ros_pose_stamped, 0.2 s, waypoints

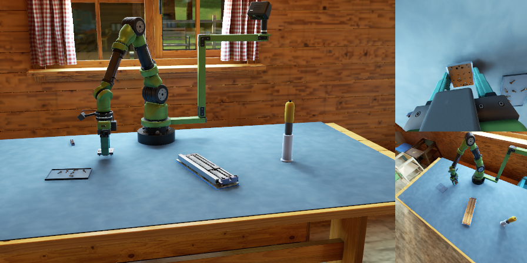R 210 -224 40, 0 -1 -100, 100 -6 0, 56. Camera 1844 -194 570, -94 20 -28, 20 98 0
pose: {position: {x: 0.2100, y: -0.2238, z: 0.0396}, orientation: {x: 0.728, y: 0.685, z: -0.005, w: 0.004}}
gripper: {position: 0.0562}

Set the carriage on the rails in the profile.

pose: {position: {x: 0.2289, y: -0.2104, z: 0.0518}, orientation: {x: 0.779, y: 0.627, z: -0.005, w: 0.004}}
gripper: {position: 0.0462}
